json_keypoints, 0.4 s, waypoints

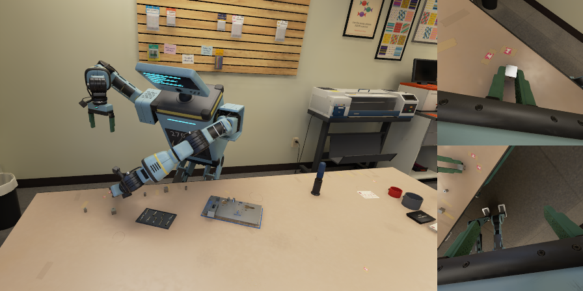R 416 -311 291, 0 0 -100, 0 -100 0, 110. L 536 -143 31, -30 -71 -64, -92 40 0, 18. Base. Camera 1358 619 731, -88 -29 -38, -34 94 7
{"right": {"points": [415.5, -310.9, 411.3, 415.6, -246.2, 291.2, 415.5, -376.2, 291.4]}, "left": {"points": [572.6, -58.4, 107.2, 518.8, -135.9, 30.7, 553.4, -150.9, 30.8]}, "base": [0.0, 0.0, 0.000]}

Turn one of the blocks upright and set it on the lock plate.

{"right": {"points": [415.2, -310.8, 411.5, 415.4, -246.1, 291.3, 415.4, -376.1, 291.6]}, "left": {"points": [578.3, -52.2, 140.9, 511.0, -108.1, 57.4, 533.8, -127.6, 57.5]}, "base": [-0.2, 0.2, 0.000]}
